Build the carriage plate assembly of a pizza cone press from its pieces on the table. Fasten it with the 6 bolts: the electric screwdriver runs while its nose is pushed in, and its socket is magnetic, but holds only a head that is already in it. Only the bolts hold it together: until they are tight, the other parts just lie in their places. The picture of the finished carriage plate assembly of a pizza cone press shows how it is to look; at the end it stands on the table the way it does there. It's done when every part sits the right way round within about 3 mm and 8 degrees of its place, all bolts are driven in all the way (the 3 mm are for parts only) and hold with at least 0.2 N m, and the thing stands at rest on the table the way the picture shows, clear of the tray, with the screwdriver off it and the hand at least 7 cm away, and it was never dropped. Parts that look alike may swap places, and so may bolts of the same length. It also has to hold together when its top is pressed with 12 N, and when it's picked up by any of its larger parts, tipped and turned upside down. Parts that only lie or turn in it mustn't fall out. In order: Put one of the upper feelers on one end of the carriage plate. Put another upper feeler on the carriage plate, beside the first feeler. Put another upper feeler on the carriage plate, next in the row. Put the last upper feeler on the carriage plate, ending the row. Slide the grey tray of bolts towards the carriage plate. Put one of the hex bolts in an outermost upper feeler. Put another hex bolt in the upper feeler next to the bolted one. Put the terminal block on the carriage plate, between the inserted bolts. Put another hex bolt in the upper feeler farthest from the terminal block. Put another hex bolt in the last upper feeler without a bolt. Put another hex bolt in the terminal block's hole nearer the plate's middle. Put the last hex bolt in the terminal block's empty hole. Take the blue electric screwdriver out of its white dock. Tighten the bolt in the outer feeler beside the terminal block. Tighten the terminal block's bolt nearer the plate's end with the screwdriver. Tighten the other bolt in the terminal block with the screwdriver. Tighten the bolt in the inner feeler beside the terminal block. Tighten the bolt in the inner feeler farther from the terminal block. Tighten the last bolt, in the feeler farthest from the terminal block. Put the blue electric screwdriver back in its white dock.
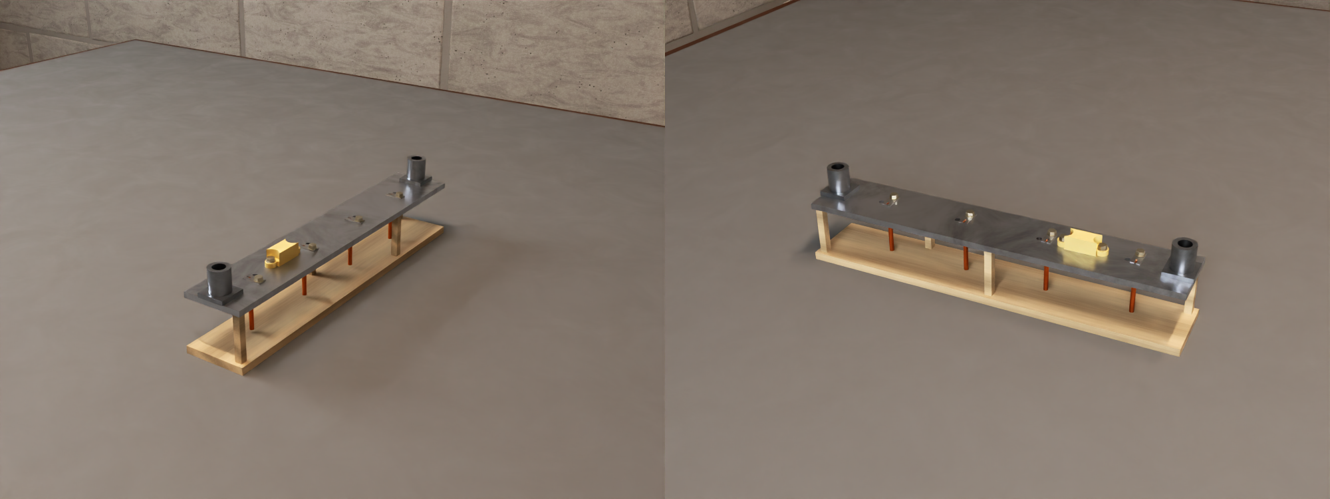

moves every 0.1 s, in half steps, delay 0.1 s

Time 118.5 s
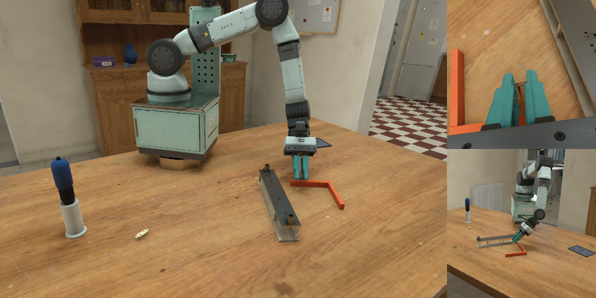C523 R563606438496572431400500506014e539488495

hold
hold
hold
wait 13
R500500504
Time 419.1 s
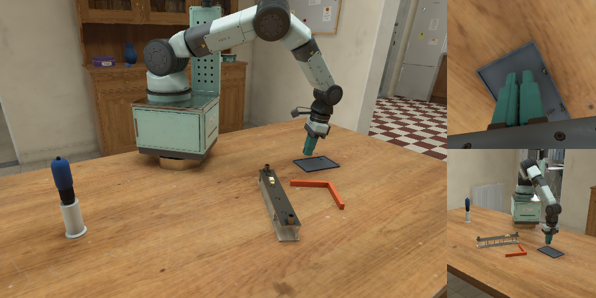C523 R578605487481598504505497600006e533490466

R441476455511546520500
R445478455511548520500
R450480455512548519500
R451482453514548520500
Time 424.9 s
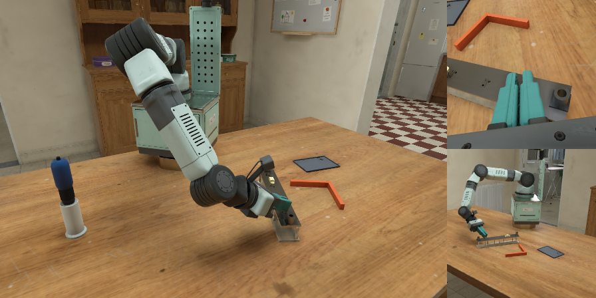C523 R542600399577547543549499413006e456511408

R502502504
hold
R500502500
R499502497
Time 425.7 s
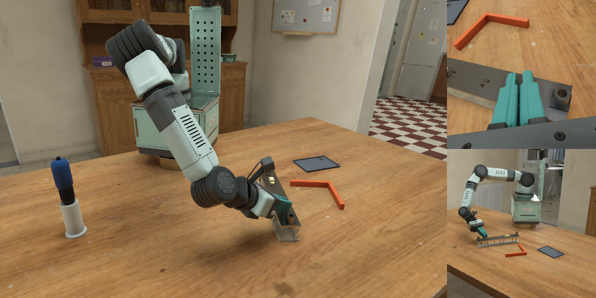C523 R542601399577547543549499413006e456512408

R499500502507500488500
R496498500512500479500
R495498497516500472500
R495498497517500470500
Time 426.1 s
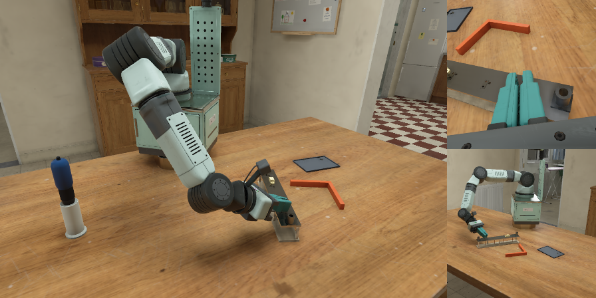C523 R542601399582535545549499413006e452520407

R495500497516500472500
R496500495516500472500
R495502497513500477500
R496502500507500488500
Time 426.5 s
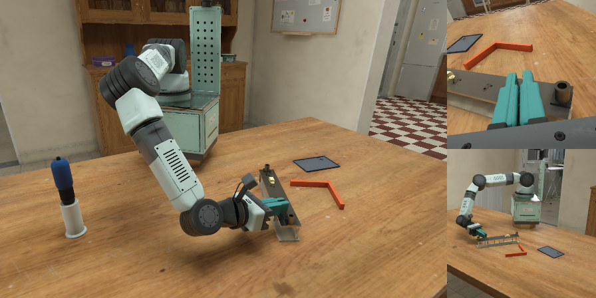C523 R541601398587513548549500413006e450534408

R499502502
R499504502
R500504500
R500504500
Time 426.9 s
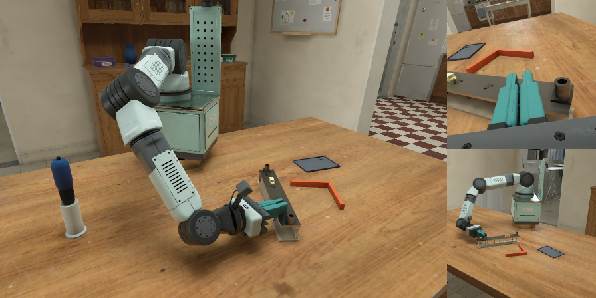C523 R540601398587509548549499413006e449536408

R501504498
hold
R501504498
R501502498
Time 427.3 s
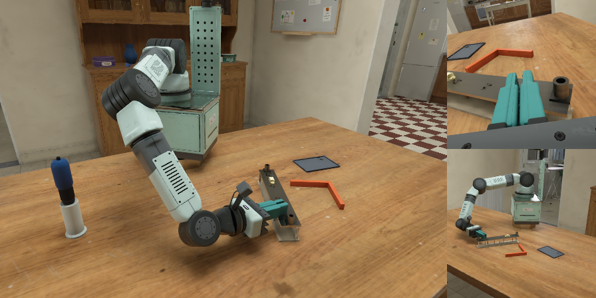C523 R541601398587509549549499413006e450536408

hold
hold
R500502500
hold
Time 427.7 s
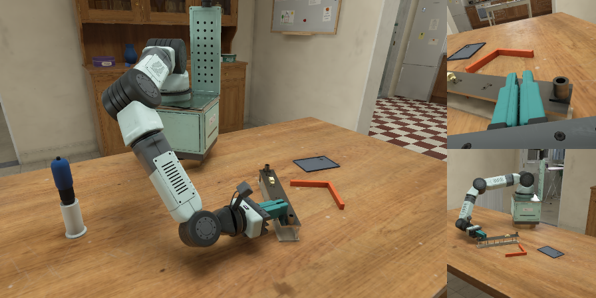C523 R541601398587509549549500413006e450536408

hold
hold
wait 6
R500500500
R500500500500500500515
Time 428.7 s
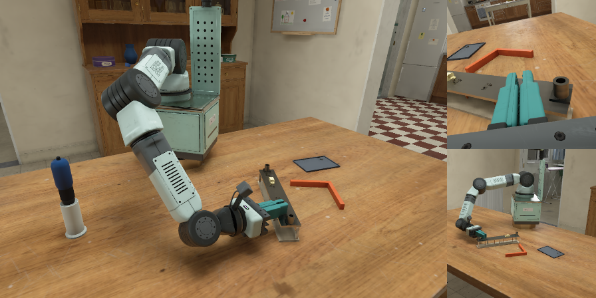C523 R541601398587509549549500413006e450536408

R500500500500500500504
hold
hold
hold
hold
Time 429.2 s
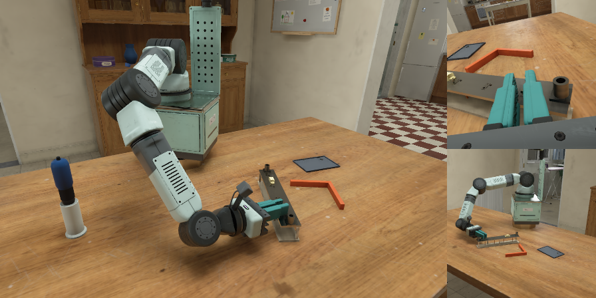C523 R541601398587509549549500413010e450536408

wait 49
R500496500
R500488500
R500480507494498499517
R503478518485492498500
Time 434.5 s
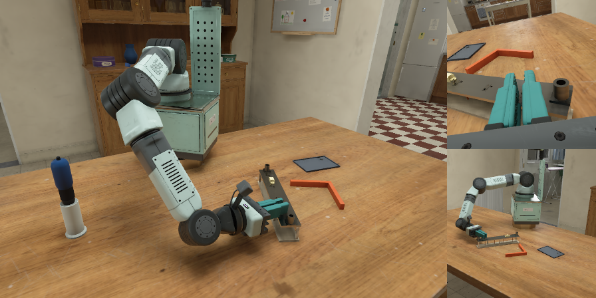C523 R541600398587509549549499413010e449534408

R505480531478484499500
R507484543469476498500
R508488551462472494500
R508490555458468492500
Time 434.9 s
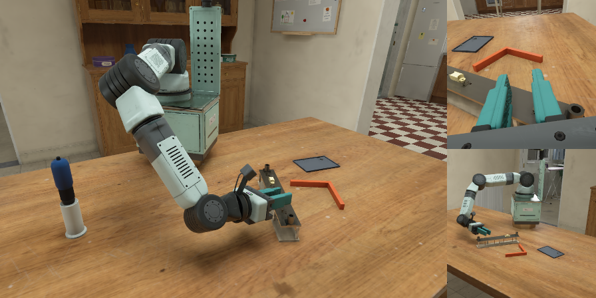C523 R542596405580518557560482422027e451525407

R511490557457464491500
R511492557456462489500e527460502
R511494557457460487500
R510496554458460485500
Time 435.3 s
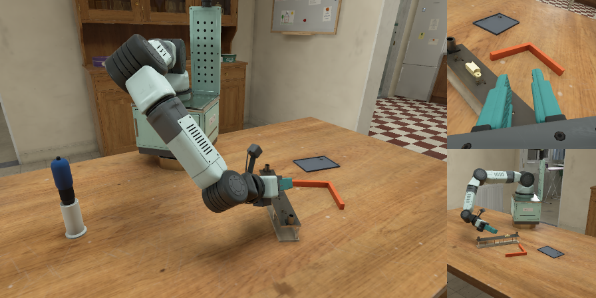C523 R544594417566532568574456449027e457516407

R514496552459458483500
R513498549462458483500
R513498549463456484500
R513498549464454482500
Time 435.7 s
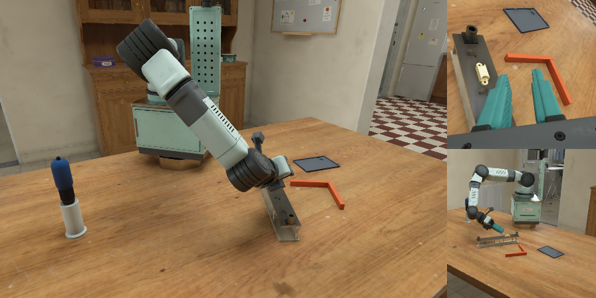C523 R547593428549547574577437489027e465509409

R515498546465454480500
R515500546466454478500
R516500544468454479500
R517500542472454480500
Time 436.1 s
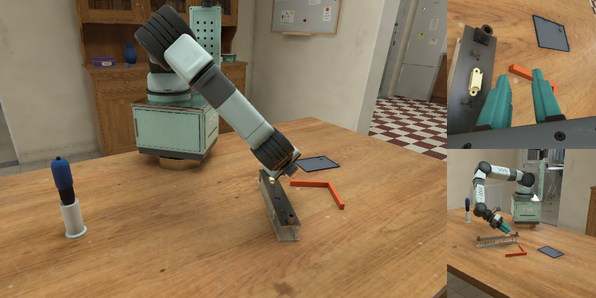C523 R550593438532560574563429530027e474503411

R520500541472450477500
R519502539473450478500
R519502539475450479500
R520502537475450479500
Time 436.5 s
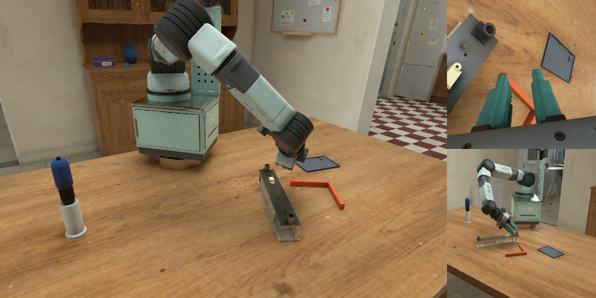C523 R554594447516570569534430563027e484499415

R522502538476450477500
R525502537478450478500
R525504537480448479500
R527504536480446479500e543496525
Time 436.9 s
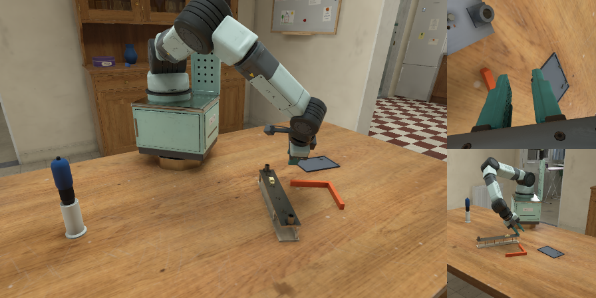C523 R559594455504580560496440580027e494496421

R527504536481448480500
R527504536484446479500
R528504535484446479500
R530504536483446481500
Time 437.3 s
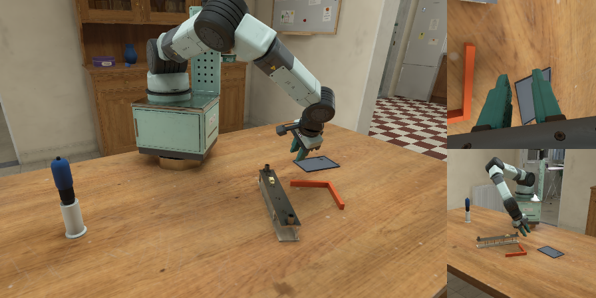C523 R565595462495587549455454577027e503496426

R532506537483446481500
R533506535485446482500
R534506533487446483500
R535508536487444483500
